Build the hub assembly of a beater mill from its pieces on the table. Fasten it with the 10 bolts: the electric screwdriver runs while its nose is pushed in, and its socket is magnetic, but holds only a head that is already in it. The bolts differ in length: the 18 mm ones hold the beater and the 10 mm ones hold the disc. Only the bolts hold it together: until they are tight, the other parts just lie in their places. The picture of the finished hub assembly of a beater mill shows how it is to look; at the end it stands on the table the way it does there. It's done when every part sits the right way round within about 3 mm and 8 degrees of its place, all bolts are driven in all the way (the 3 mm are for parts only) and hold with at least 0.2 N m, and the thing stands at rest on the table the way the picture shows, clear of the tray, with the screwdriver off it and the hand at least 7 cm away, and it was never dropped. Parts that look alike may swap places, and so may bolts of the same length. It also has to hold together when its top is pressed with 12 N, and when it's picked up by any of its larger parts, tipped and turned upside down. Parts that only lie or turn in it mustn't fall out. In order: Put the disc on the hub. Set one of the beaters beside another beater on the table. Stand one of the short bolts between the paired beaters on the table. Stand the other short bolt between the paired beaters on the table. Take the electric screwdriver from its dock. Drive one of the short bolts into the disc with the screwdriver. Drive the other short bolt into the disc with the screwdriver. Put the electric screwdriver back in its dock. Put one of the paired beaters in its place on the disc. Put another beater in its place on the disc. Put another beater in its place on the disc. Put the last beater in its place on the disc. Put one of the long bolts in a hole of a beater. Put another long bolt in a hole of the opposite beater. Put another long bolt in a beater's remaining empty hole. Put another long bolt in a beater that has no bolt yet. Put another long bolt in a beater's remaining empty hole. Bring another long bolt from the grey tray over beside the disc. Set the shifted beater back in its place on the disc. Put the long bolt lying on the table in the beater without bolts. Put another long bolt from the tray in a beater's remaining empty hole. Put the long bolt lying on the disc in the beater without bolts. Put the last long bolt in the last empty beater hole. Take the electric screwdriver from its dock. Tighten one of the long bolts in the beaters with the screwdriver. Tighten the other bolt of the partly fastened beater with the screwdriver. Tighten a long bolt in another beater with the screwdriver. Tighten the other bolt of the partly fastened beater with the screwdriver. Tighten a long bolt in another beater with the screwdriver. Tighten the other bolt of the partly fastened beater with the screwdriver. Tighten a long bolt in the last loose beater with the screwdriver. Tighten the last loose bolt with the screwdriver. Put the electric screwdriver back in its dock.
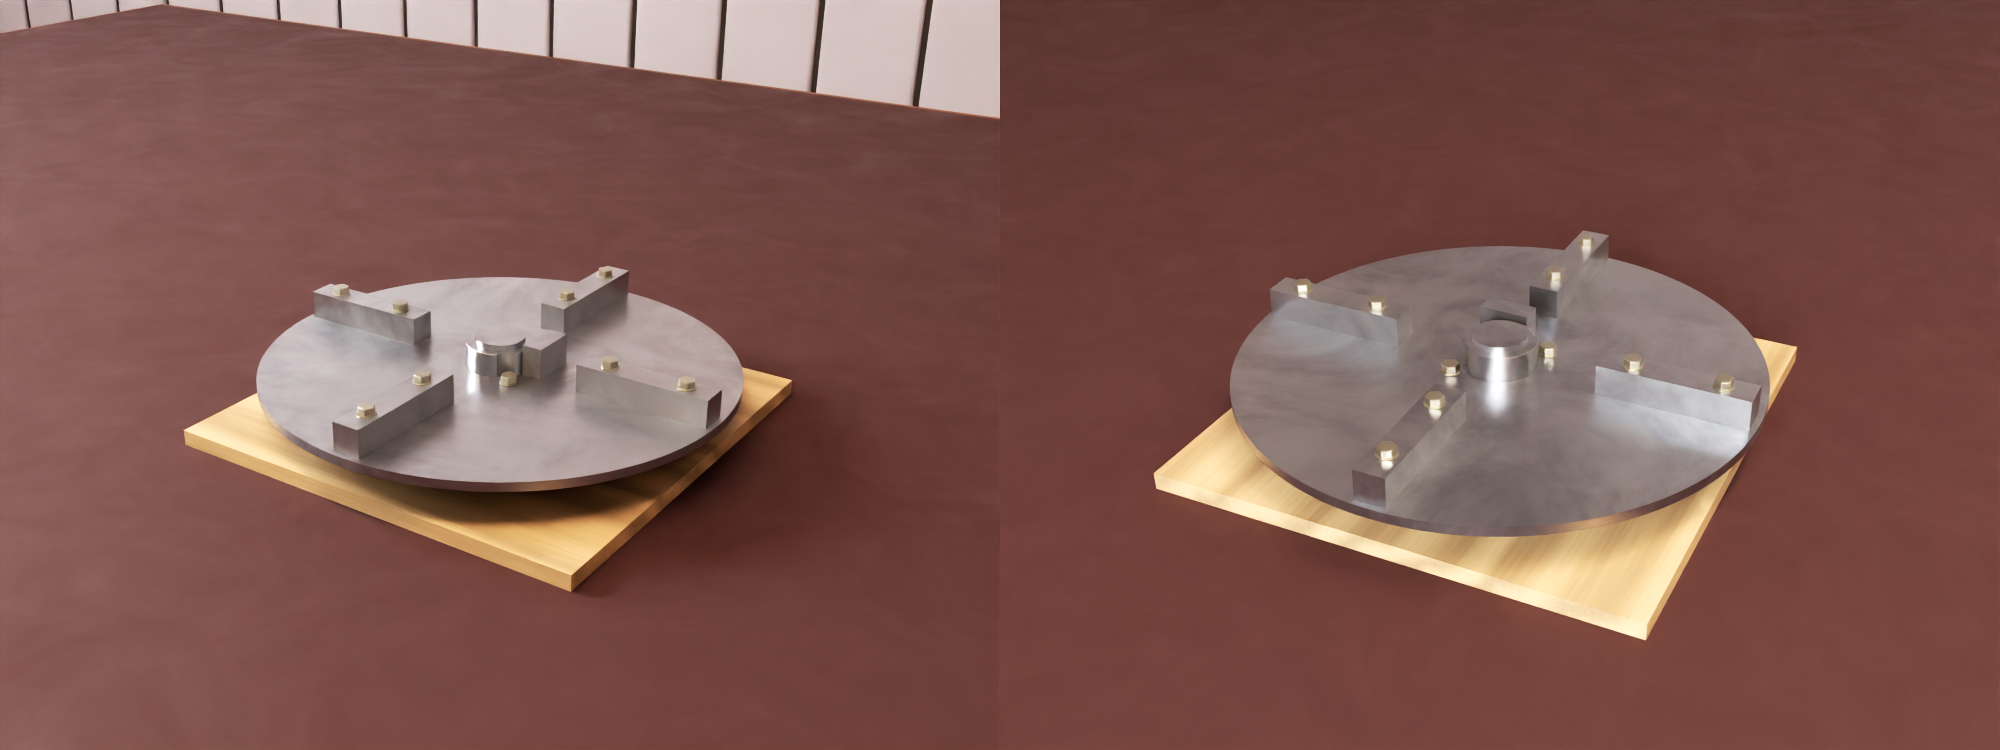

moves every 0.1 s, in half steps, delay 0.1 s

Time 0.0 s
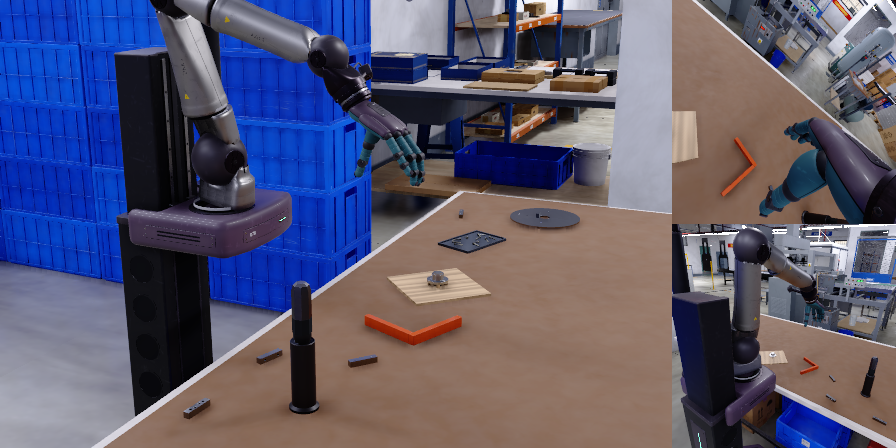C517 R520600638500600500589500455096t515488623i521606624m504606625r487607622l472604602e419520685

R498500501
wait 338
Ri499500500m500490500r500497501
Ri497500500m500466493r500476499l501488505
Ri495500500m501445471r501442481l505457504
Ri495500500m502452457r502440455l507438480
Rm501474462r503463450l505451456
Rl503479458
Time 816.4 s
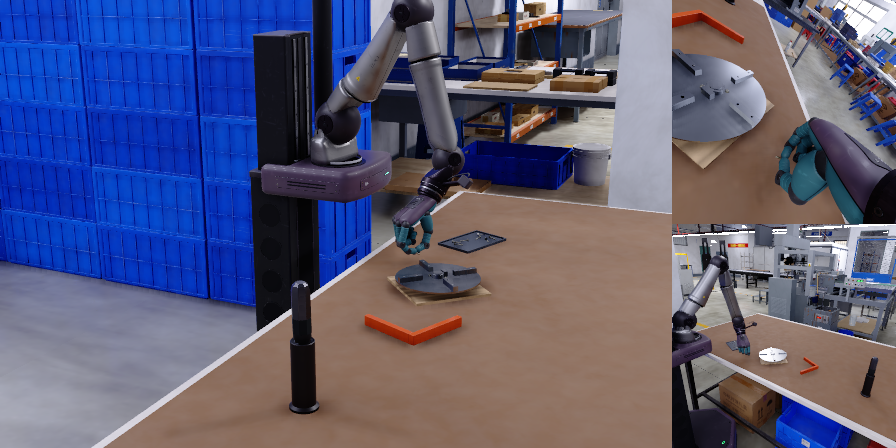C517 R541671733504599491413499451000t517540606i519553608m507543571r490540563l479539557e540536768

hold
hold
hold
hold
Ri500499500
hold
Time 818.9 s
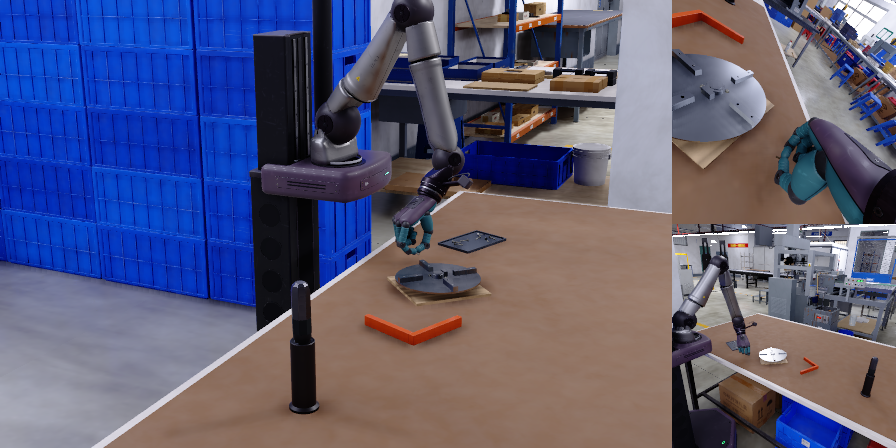C517 R541671733504599491413499451000t518540606i519553608m507543571r490540563l479539557e540536768

hold
hold
hold
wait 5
Rt501501499
hold
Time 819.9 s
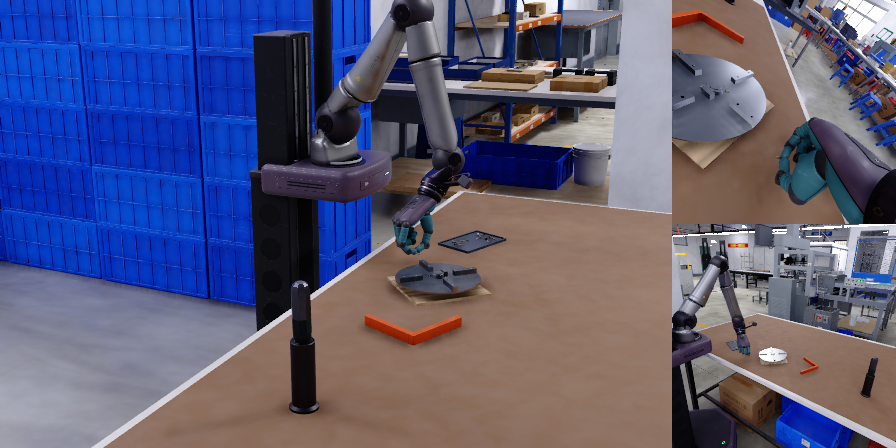C517 R541671733504599491413499451000t517540606i519553608m507543571r490540563l479539557e540536768

hold
hold
hold
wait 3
Rt500501500
hold
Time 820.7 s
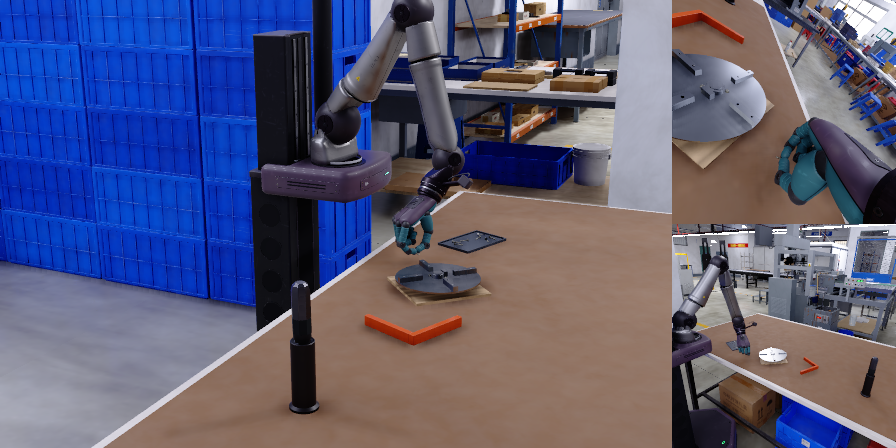C517 R541671733504599491413499451000t518540606i519553608m507543571r490540563l479539557e540536768

hold
hold
hold
hold
hold
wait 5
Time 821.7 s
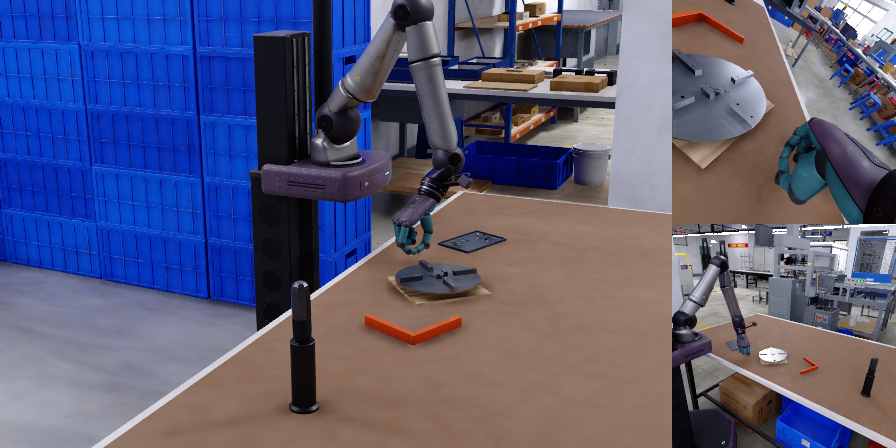C517 R541671733504599491413499451000t518540606i519553608m507543571r490540563l479539557e540536768

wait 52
R499496498i500498499
R501488494500498500500
R504478488501494504500
R508468476502488511500i500499499
R513464465504482517500
R516464456507476522500
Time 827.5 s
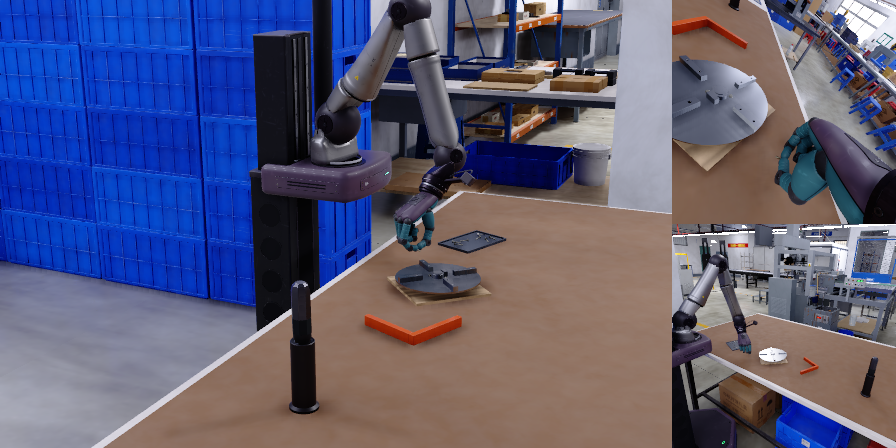C517 R541668731502600491415497448000t518540606i519553608m507543571r490540563l479539557e538535769

R518468452510474525500
R520472451509472528500
R518478452510474529500
R515480451510474529500
R513480451510476529500
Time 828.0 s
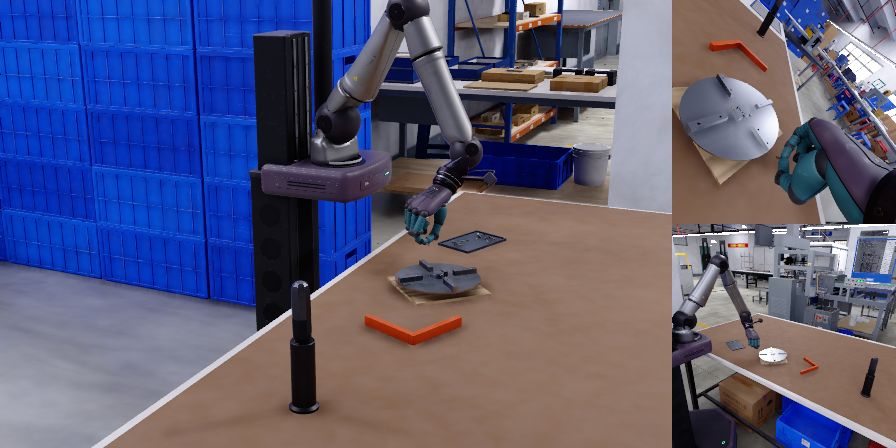C517 R545661720484599497428486432000t518540606i519553608m507543571r490540563l479539557e538536767

R514482452511476531500
R515482451512476533500
R514484449514478532500
R513486451514480532500
R509490453515482533500
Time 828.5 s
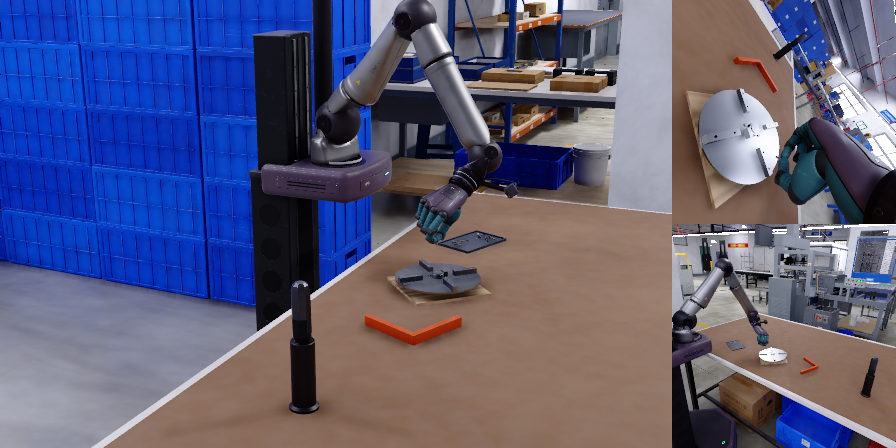C517 R548657709461592501447478418000t518540606i519553608m507543571r490540563l479539557e541541762

R510490454515482533500
R509490456517484532500
R509490456518484534500e528538481
R506492455518486534500
R509494456521488534500
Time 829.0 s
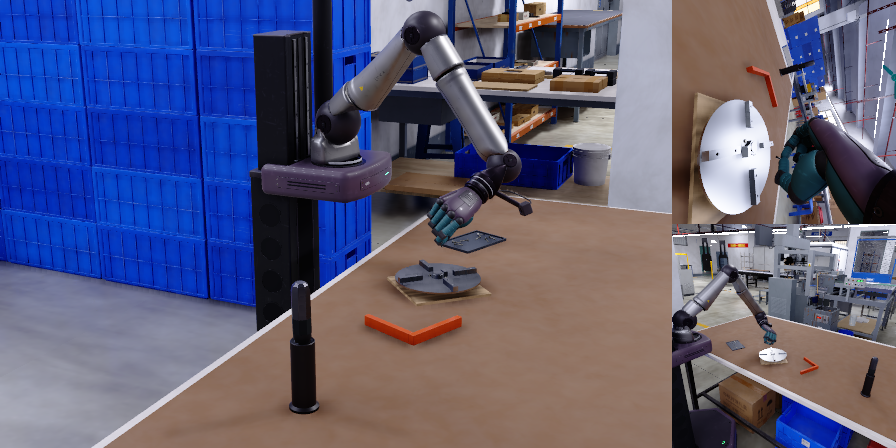C517 R549654699438578506463478410000t518540606i519553608m507543571r490540563l479539557e546548756

R507494457521490534500
R507496457521492534500
R507500459522492533500
R505504461524494532500
R504508463523496530500
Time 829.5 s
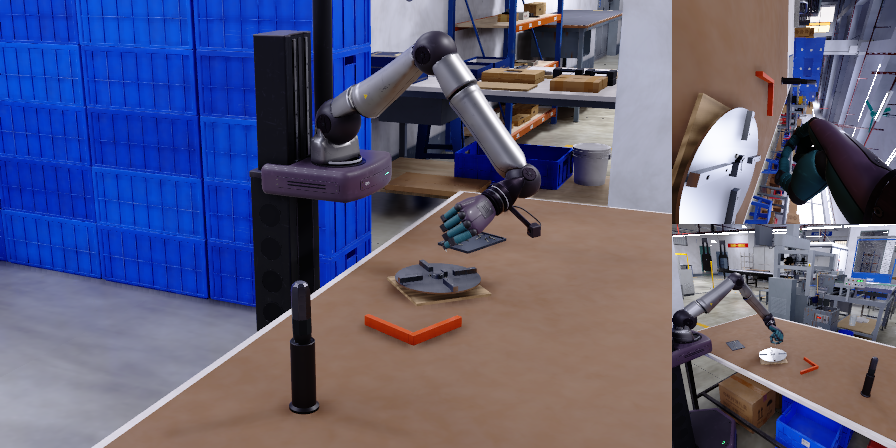C517 R551652689419558512476485404000t518540606i519553608m507543571r490540563l479539557e552559751

R502512467522496529500
R503520472519498525500
R500528478515498519500
R500534486
R500534493503500505500
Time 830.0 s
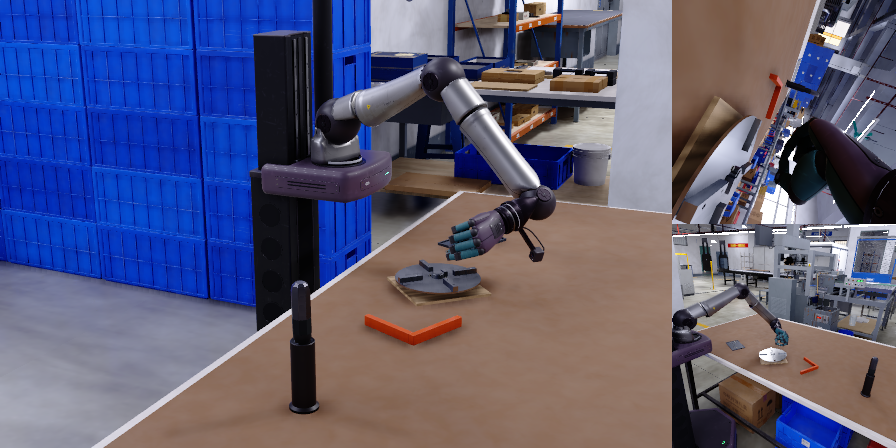C517 R551655682409537518479497402000t518540606i519553608m507543571r490540563l479539557e556573745

R500532500
R501528502
R499520503
R498512501
R498504501
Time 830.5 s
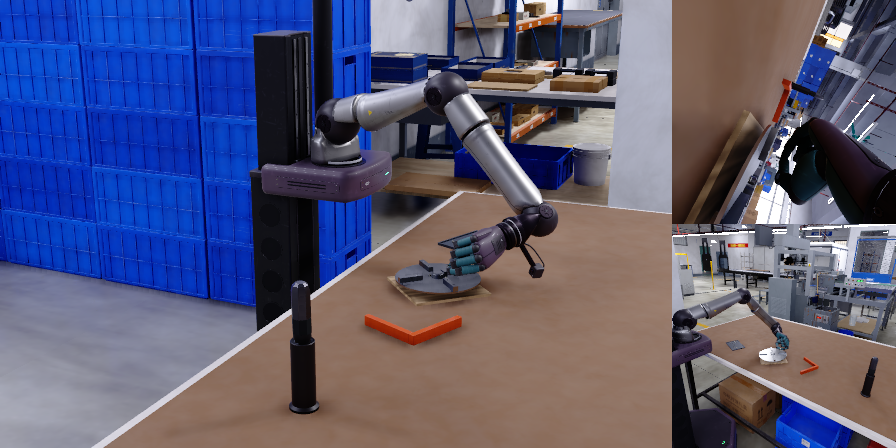C517 R552662682408534519479498402000t518540606i519553608m507543571r490540563l479539557e558580743

hold
hold
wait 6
Re513502513
Re524502525
Ri500499500e533506535
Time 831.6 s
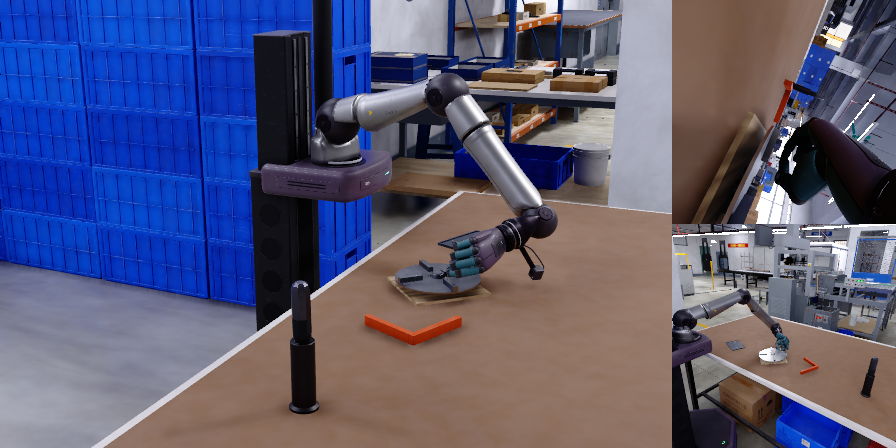C517 R551663681408534519479498402000t518540606i519553608m507543571r490540563l479539557e558580744

Re533508538
Re531510535
Rt499502499
hold
Rt500502499
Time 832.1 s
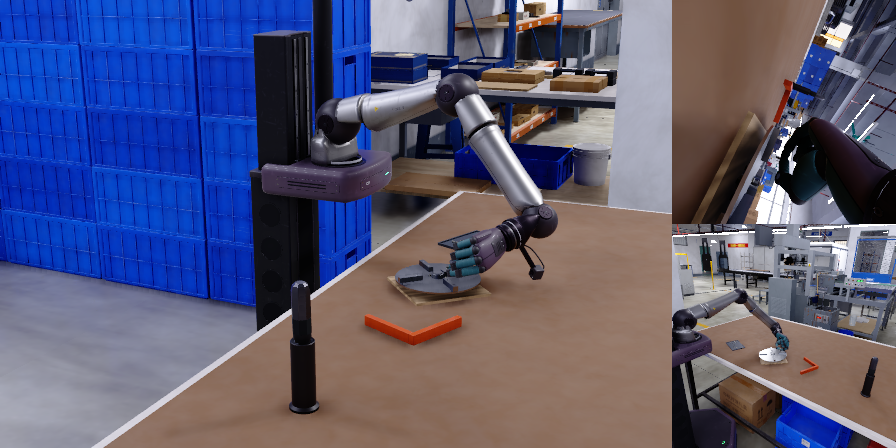C517 R552662682408534519479498402000t517540606i519553608m507543571r490540563l479539557e564582751

hold
hold
hold
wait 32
Rt501502499
hold
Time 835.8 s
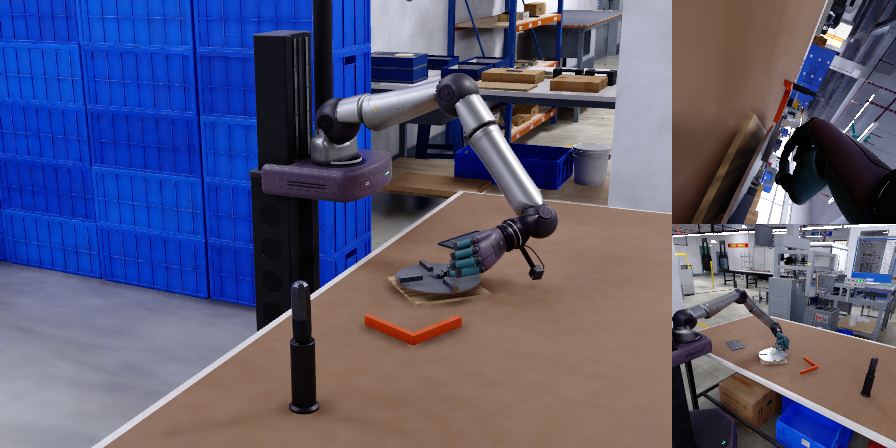C517 R552662682408534519479498402000t517540606i519553608m507543571r490540563l479539557e565582751

hold
hold
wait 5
Ri500499499
hold
hold
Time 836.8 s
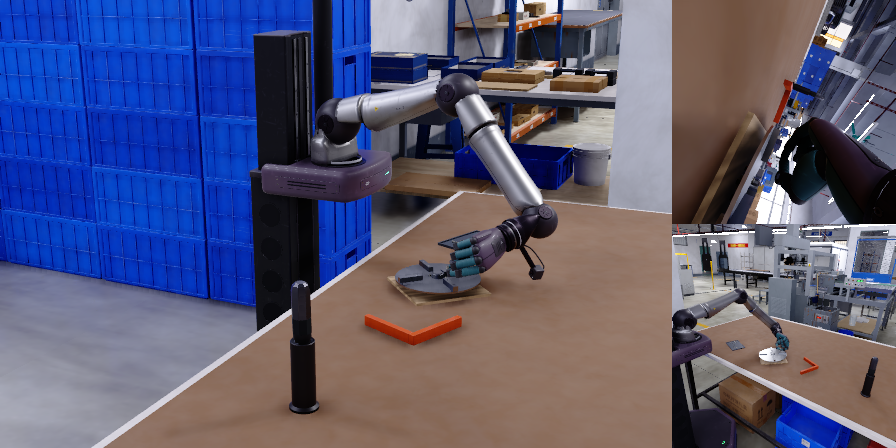C517 R552662682408534519479498402000t518540606i519553608m507543571r490540563l479539557e565582751

hold
hold
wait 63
R498500501
R497504502
R495508503
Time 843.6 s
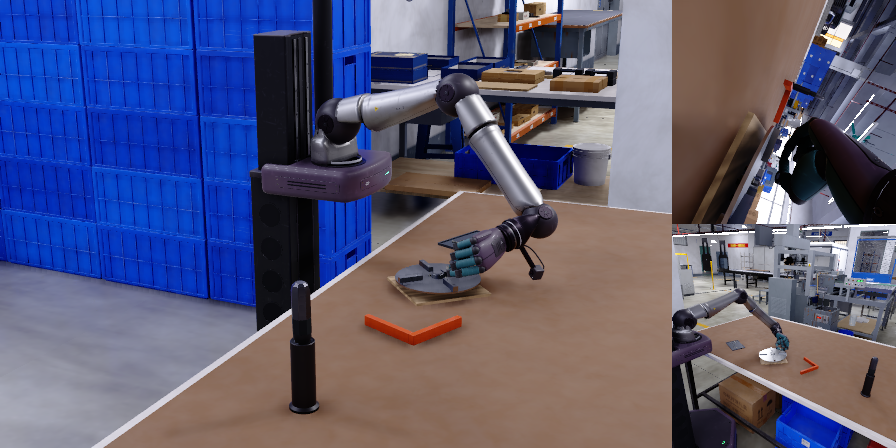C517 R552663682408534519479498402000t518540606i519553608m507543571r490540563l479539557e565582751

R495508503
R497506502
R498504501
hold
hold
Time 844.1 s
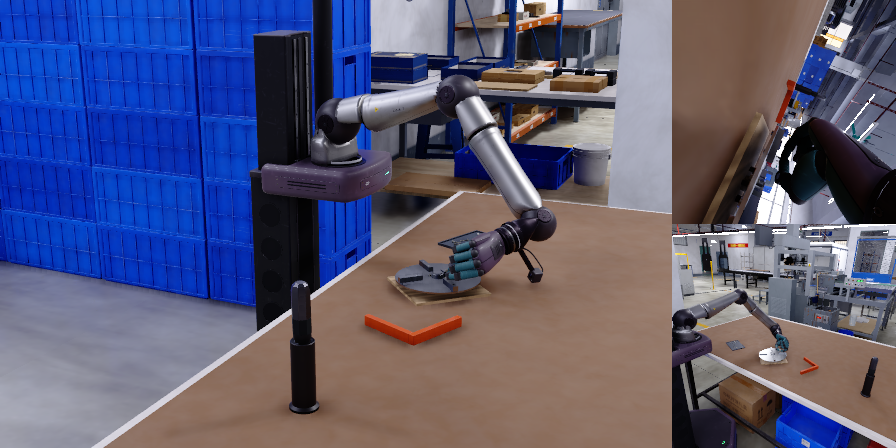C517 R551664682408534519480498402000t518540606i519553608m507543571r490540563l479539557e565583751

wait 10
R498500501
R498506501
R500510500
R500508500
R498504501
hold
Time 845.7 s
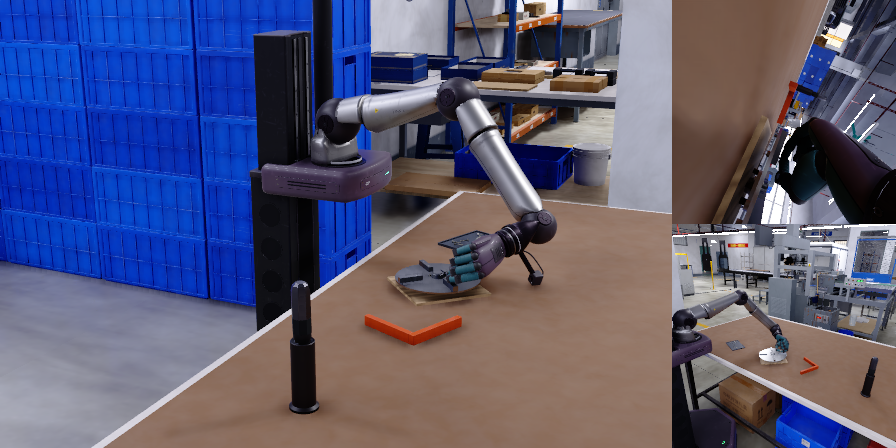C517 R551666682408534519479498402000t518541606i519553608m507543571r490540563l479539557e565584750

hold
Rt500501500
hold
hold
hold
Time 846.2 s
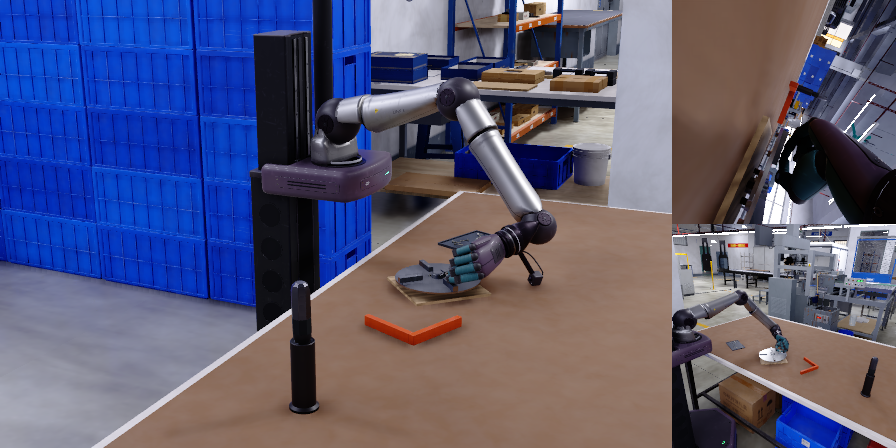C517 R551666682408534519479498402000t518541606i519553608m507543571r490540563l479539557e565584750

hold
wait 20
Rt500501499
hold
hold
hold
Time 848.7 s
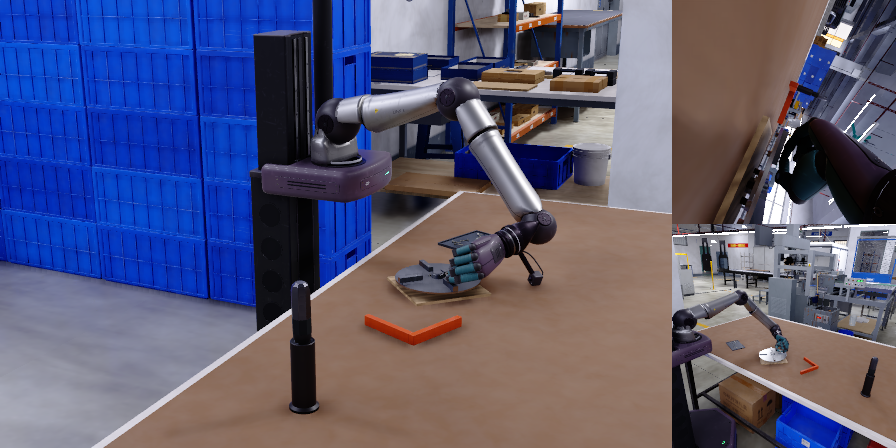C517 R551666682408534519479498402000t518541606i519553608m507543571r490540563l479539557e565584750

hold
hold
hold
hold
hold
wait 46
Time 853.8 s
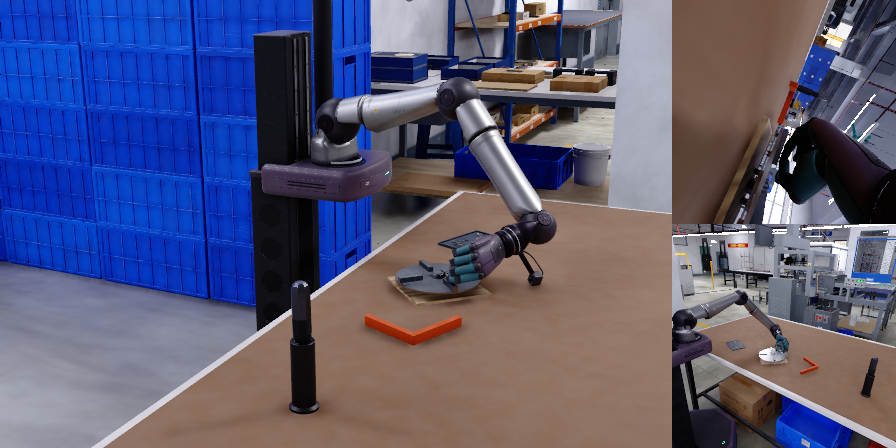C517 R551666682408534519479498402000t518541606i519553608m507543571r490540563l479539557e565584750

hold
hold
hold
hold
hold
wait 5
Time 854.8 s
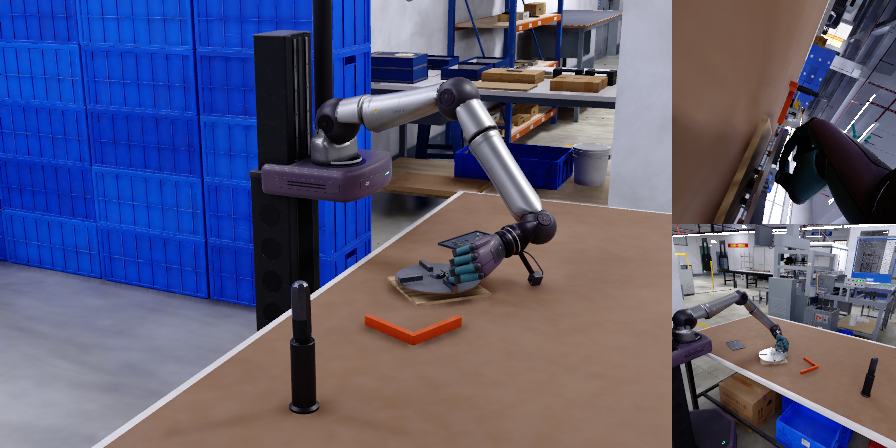C517 R551666682408534519479498402000t518541606i519553608m507543571r490540563l479539557e565584750

hold
hold
hold
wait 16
Rt500501500i500499500
Rt500498500i500502500
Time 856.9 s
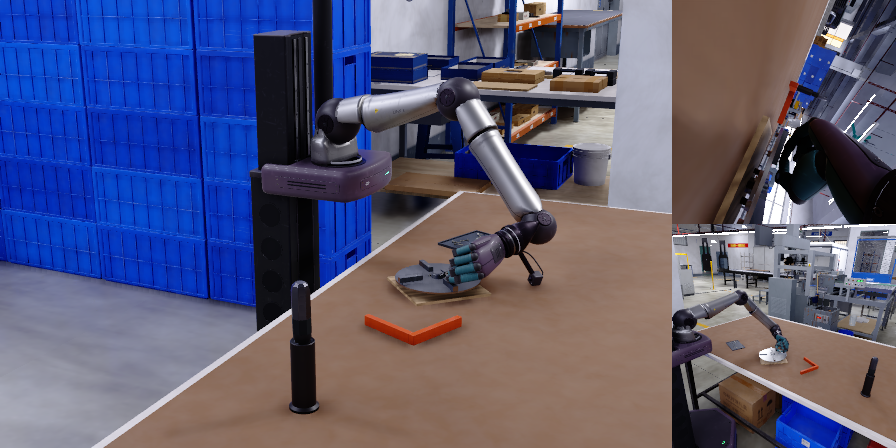C517 R551666682408534519479498402000t518541606i519553608m507543571r490540563l479539557e565584750

Rt500496500i499504500
Rt500493500i499508500m500500501
Ri499506500m500500502r500500502l500500502
Rm500500503
Rr500500502
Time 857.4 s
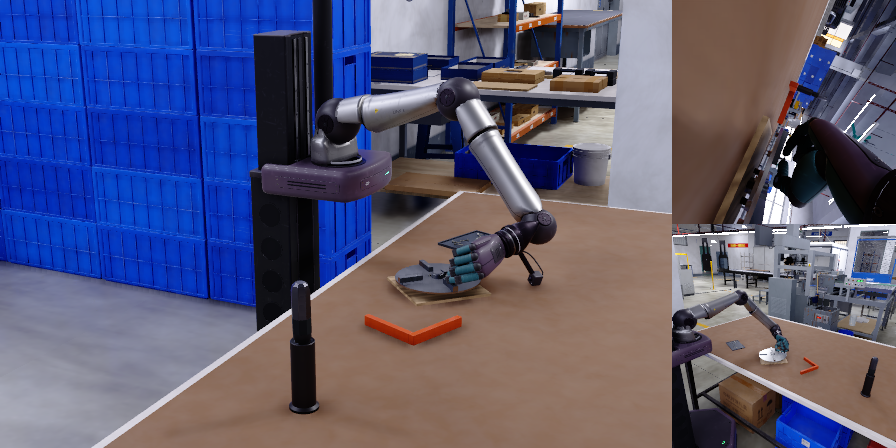C517 R551666682408534519479498402001t518535606i518560608m507543572r490540563l479539557e565584750

Rl500500501
Rr500500501
R501498502
R507494500499500498500
R515486497498500494500
R521476496498500487500
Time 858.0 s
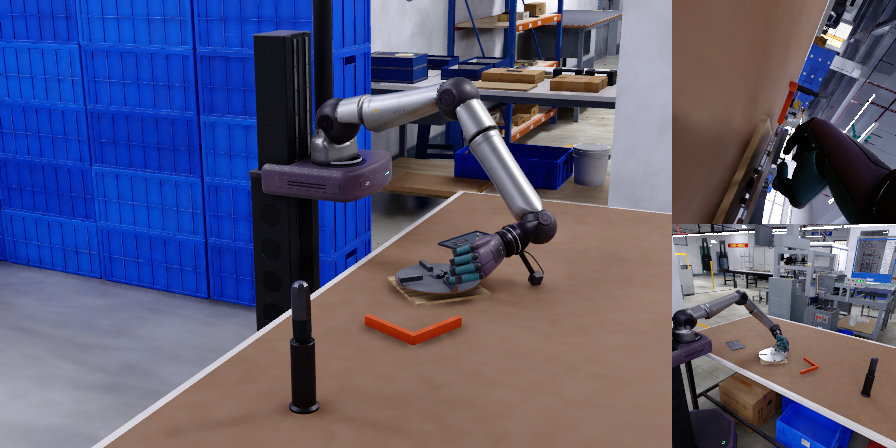C517 R552666682408535519479498402003t518534606i518561608m507543574r490540566l479539559e565584751

R521466496497500478500
R518458495493500468500e483436511
R514458496492500467500
R509466499493500471500
R506480501497500481500
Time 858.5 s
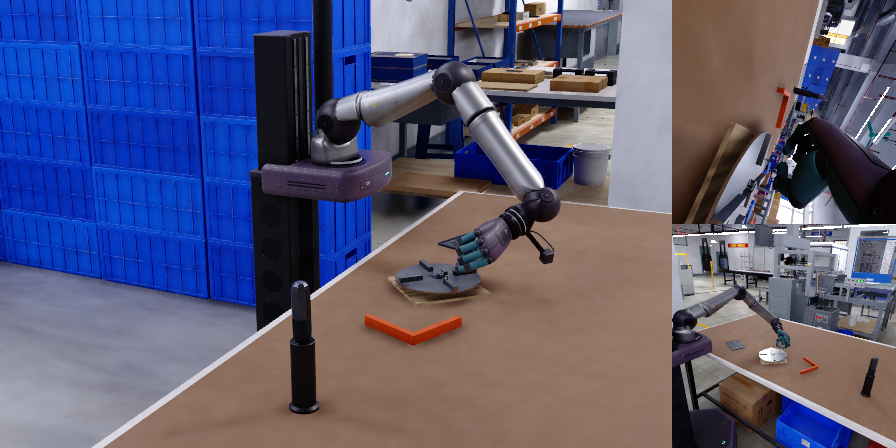C517 R556659681415550517479498402003t518534606i518561608m507543574r490540566l479539559e562574752

R501490502
hold
hold
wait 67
R501494502500498500500
R503488505500494500500
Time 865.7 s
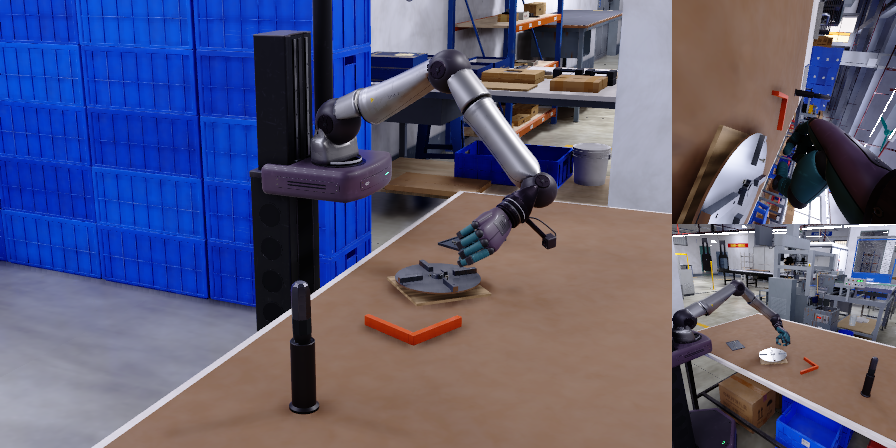C517 R557657681420558516479498402003t518534606i518561608m507543574r490540566l479539559e560568753

R508482509499486498500
R514480510501476497500
R518482509502468499500i500499500
R522488507503460498500
R523494509504458499500
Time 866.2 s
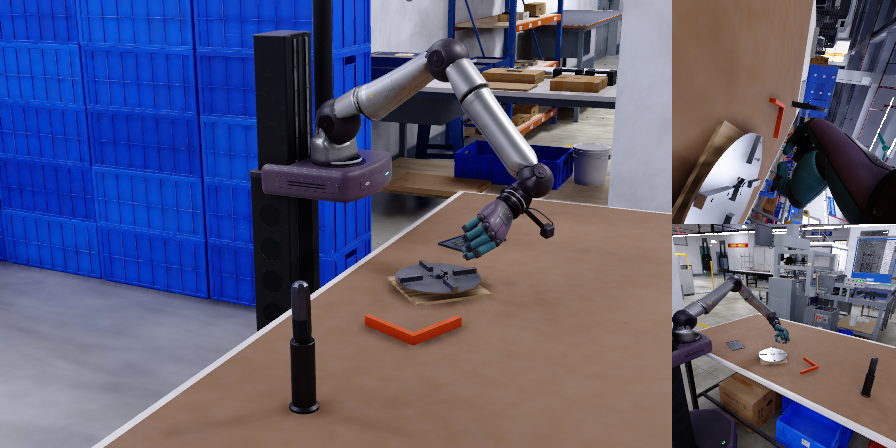C517 R560654682419558504495499400003t518534606i518560608m507543574r490540566l479539559e559563757

R521494510504456499500t500501501
R523496513506456501500e496468534
R526498514506456501500t500501500
R527500515507456500500
R528500517508456502500i500499500
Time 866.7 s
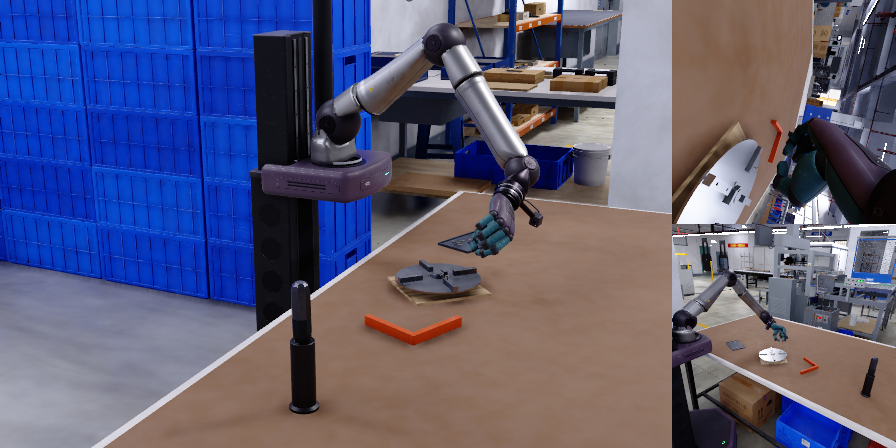C517 R566653683421558479528503404002t518535607i518560608m507543574r490540566l479539559e558555764

R528500520508456502500
R529502522509456503500
R528502524509458503500
R527502525511458505500
R526502528511458505500
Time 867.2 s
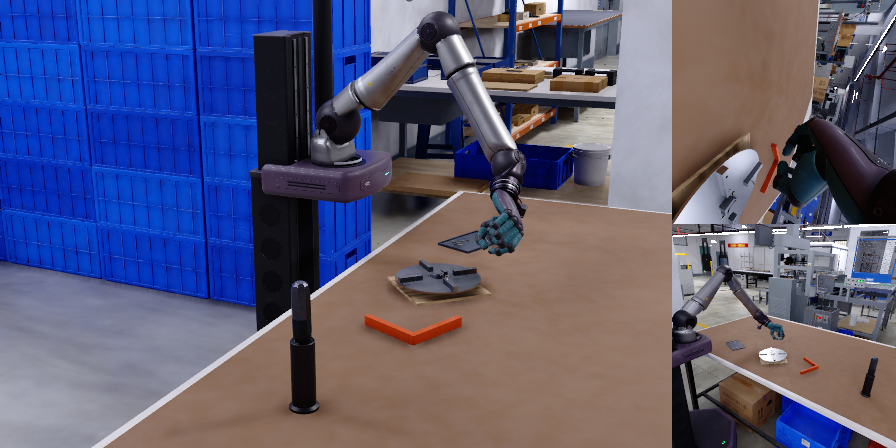C517 R573654687431558458558511419001t518535606i518559608m507543574r490540566l479539559e555548769

R526502531511458505500e490478524
R524502532511458505500
R523500530512458507500t500501500
R521502532512458507500t500501499i501497499
R519504535513458508500t500501500i500499500
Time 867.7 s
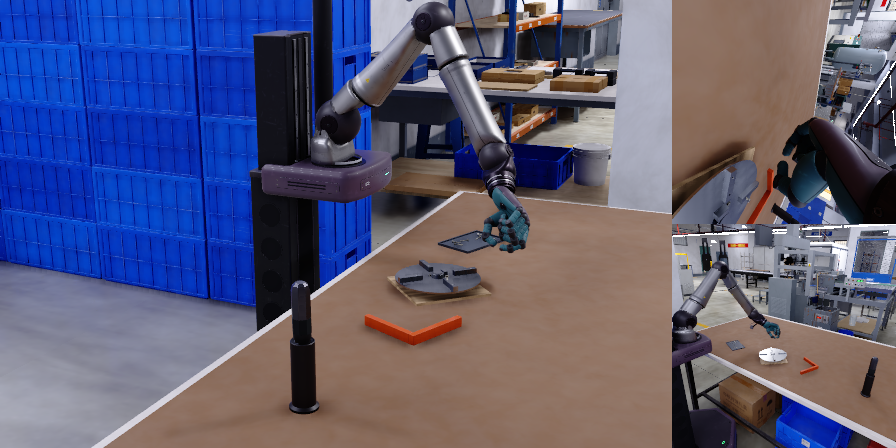C517 R580654693444559442580520443001t518535606i518559608m507543574r490540566l479539559e553543774

R518504538514460507500
R518504541514460507500
R516504542514460507500
R516506545516458509500
R515504543516458509500
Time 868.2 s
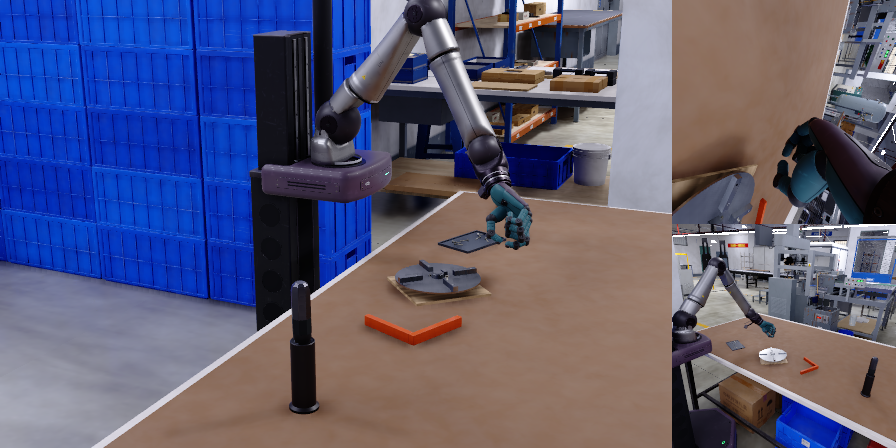C517 R585656701460563433592530474000t518536606i518558608m507543574r490540566l479539559e548539775

R510504544517460510500
R508502545517462510500
R508504548518462509500
R506504549518462509500
R505504550518460509500
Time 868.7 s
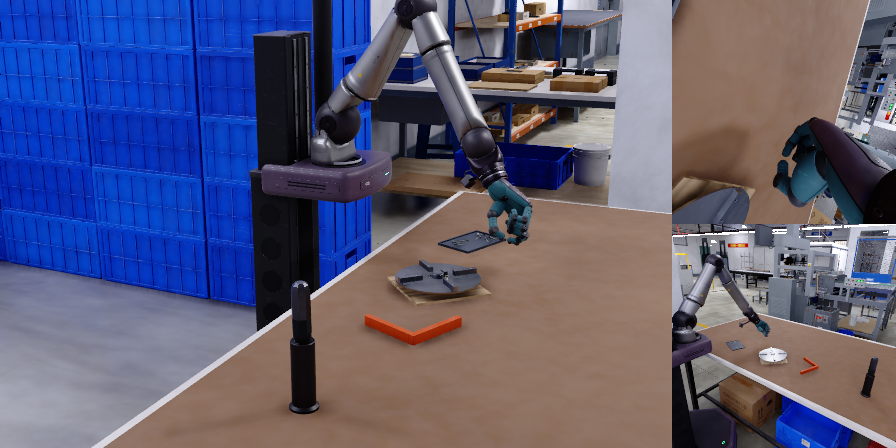C517 R589657711476569432592539507000t518536606i518558608m507543574r490540566l479539559e543535776

R501504552519460511500t500501499i501498499
R498504552519462511500t500504498i501495498m500500498r500500498l500500498
R498506554522464512500t500506497i501493496m500500497r500500497
R497508557522464512500t499500501i499501501m500500501r500500501l500500501
R496506558522464512500i499504502
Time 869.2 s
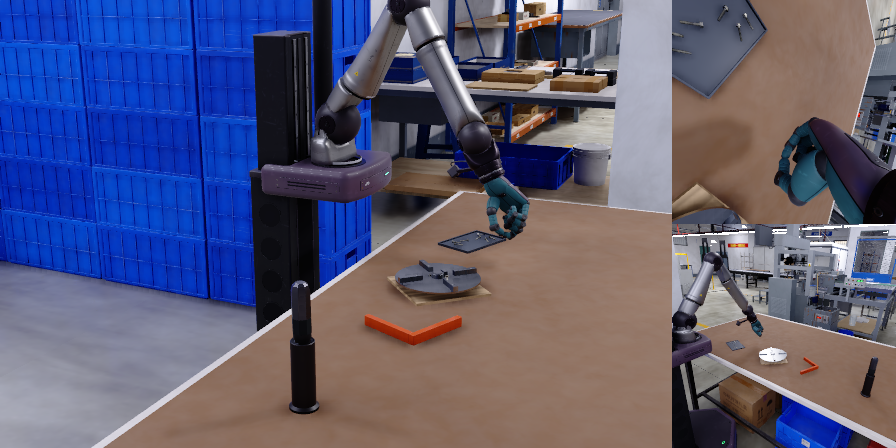C517 R590659723489577438581543539000t518540604i519553605m507543572r490540564l479539558e539532776

R493506558522464512500
R490506557525464512500
R489508556525464512500e505502497
R485508556527466511500
R483508557527466511500
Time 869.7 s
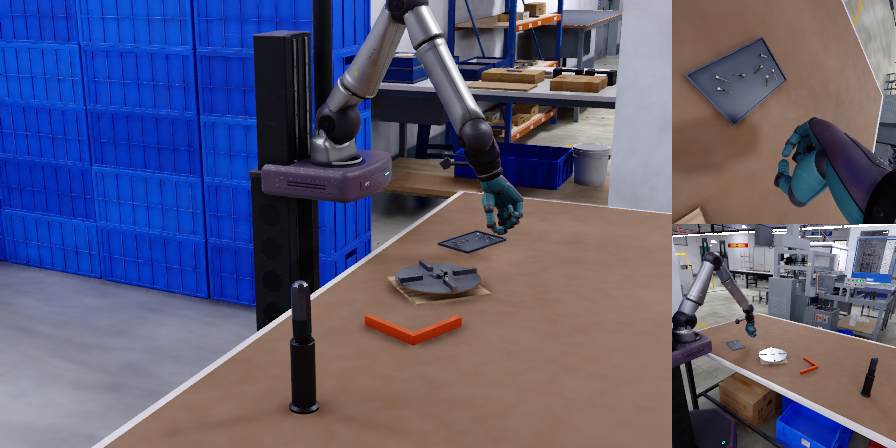C517 R588661737498587450562540567000t517537606i518557608m507543574r490540566l479539560e538532776

R482508556528468513500
R482510556528468513500
R481510554528470513500
R478510553528472513500
R478512553531472513500
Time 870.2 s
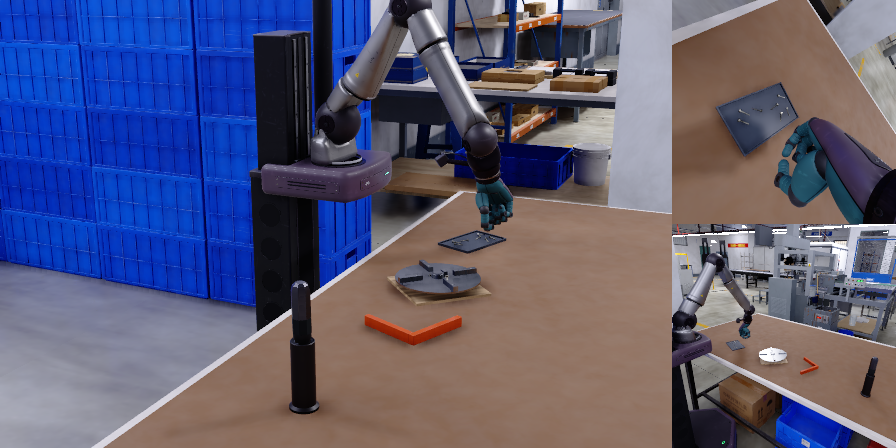C517 R585664750499595469540529587000t517537606i518557608m507543574r490540566l479539560e539534773

R478514553531472513500
R477518552532474512500
R477518549529476512500
R480520542527480511500
R481520537524484510500e529532483
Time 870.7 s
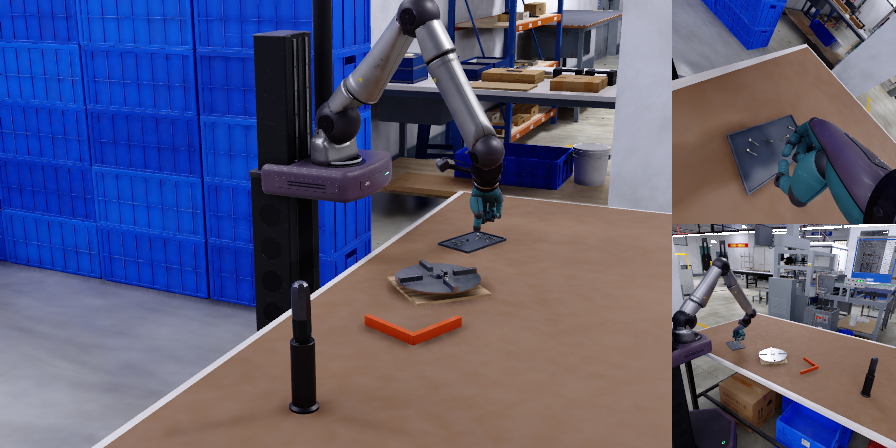C517 R580667762494599491519510598000t517537606i518557608m507543574r490540566l479539560e544539768

R487518528517488508500
R492518520512494504500
R496516515506496501500
R498514508
hold
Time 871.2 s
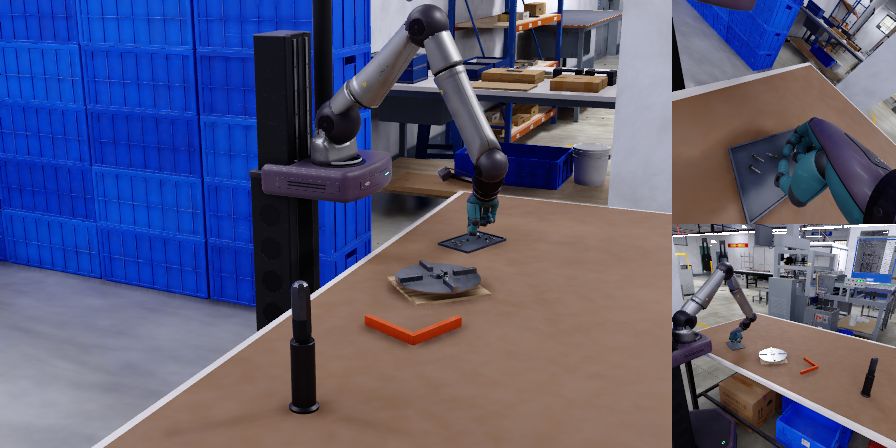C517 R578672768490599501512500599000t517537606i518557608m507543574r490540566l479539560e548544765

hold
R498500501
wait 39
R495502503500494500500
R490506507500488500500
R488512511500484500500
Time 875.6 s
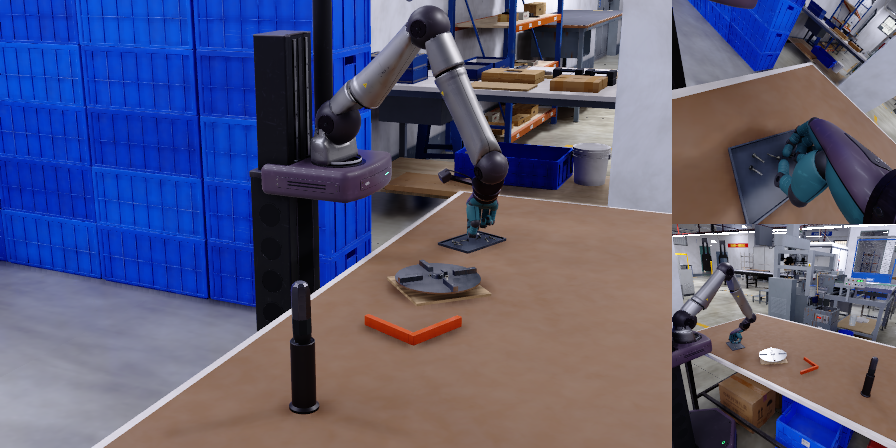C517 R578673769490599501510500600000t517537606i518557608m507543574r490540566l479539560e549545765

R488514511500484500500
R491514508500488500500
R495512503
R497510502
hold
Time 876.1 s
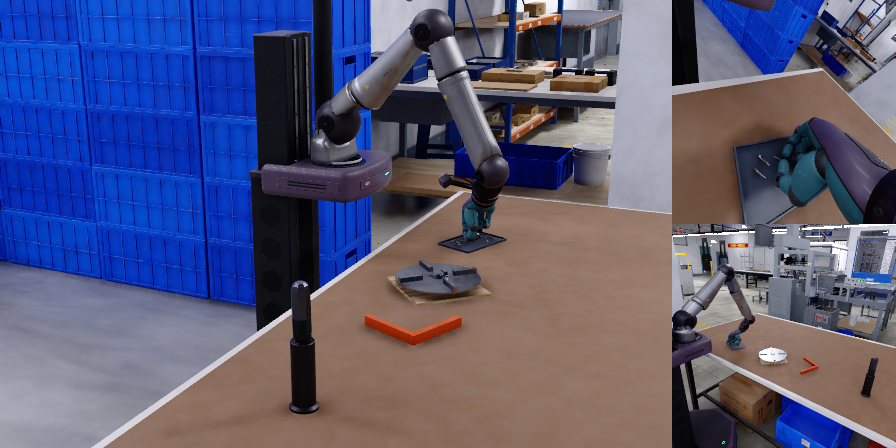C517 R576676770489599500500500600000t517537606i518557608m507543574r490540566l479539560e551547764

hold
hold
hold
hold
hold
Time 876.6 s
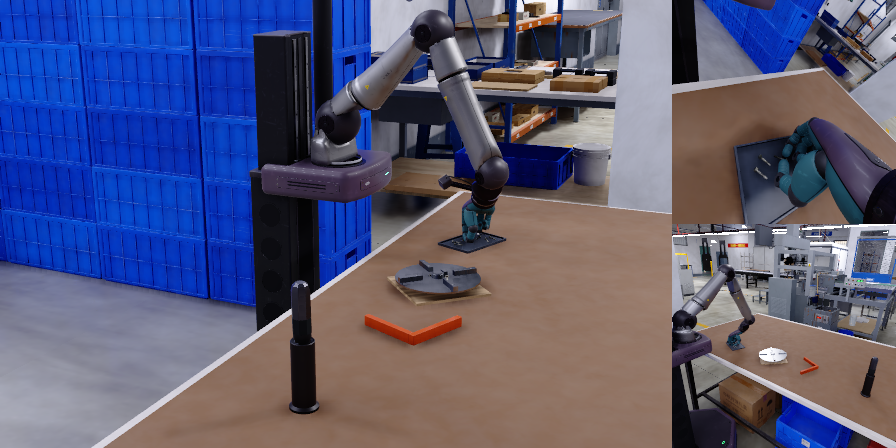C517 R576676771489599500500500600000t517537606i518557608m507543574r490540566l479539560e551547764

hold
hold
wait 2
R497500499
R497502499
hold
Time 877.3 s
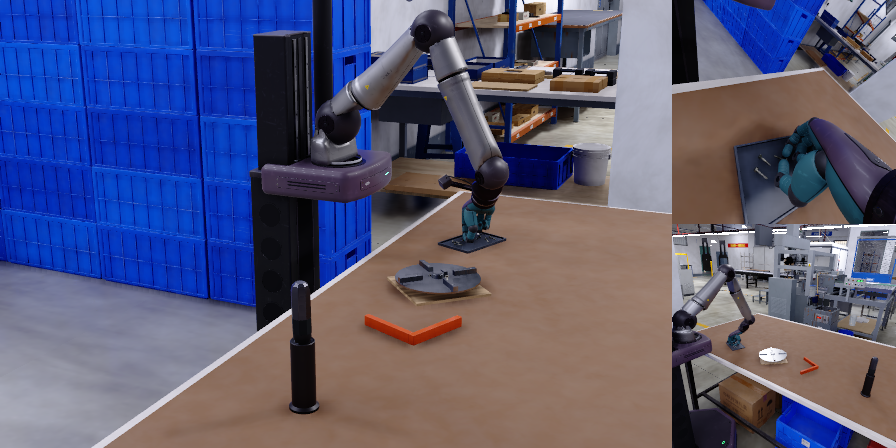C517 R576676771489599500500500600000t517537606i518557608m507543574r490540566l479539560e551547764

hold
hold
hold
Rt501499500
hold
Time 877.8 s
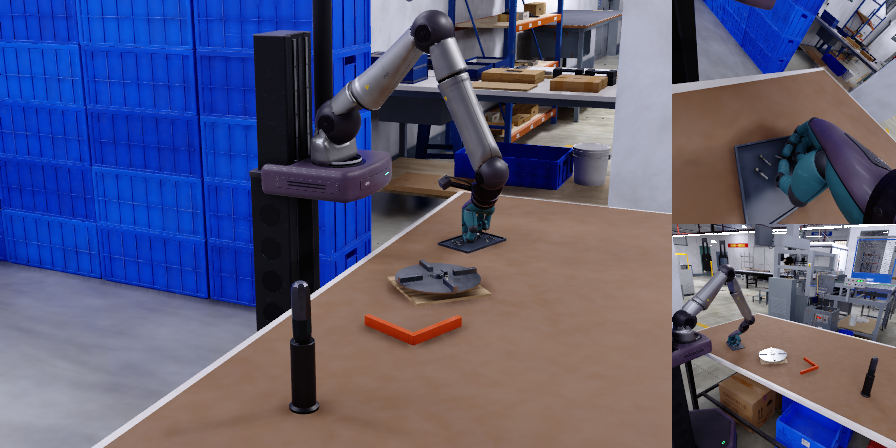C517 R576677770489599500501500600000t517537606i518557608m507543574r490540566l479539560e551547764

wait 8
Ri500500501
hold
R499498498t499500500
Rt499504500i500495500
R499498498
Rt500504500i501495499
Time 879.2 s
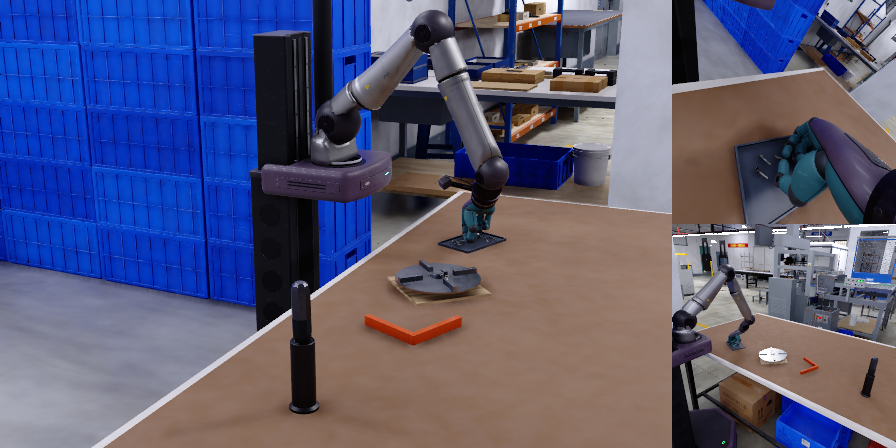C517 R576676770489599500501500600000t517538606i519555608m507543574r490540566l479539560e551547764

Rt500504500
Rt500500499m499500499r500500499l500500499
Rm500500498r500500498l500500498
R498498501m500500497r500500497
R498496501t501501499l500500498
